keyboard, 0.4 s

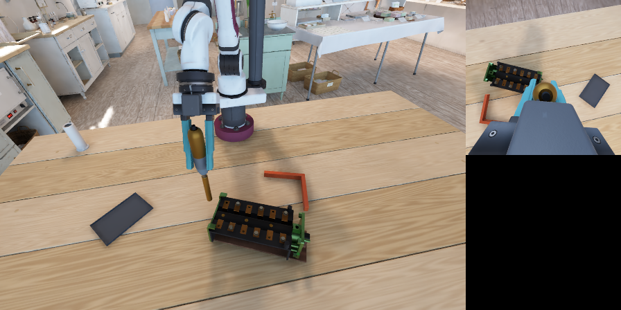R -80 296 311, -3 89 -45, -99 2 10, 30. Camera 539, -3 66 75, 100 4 0

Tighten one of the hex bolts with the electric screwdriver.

> d61 f8 s7 q10 j1 x30
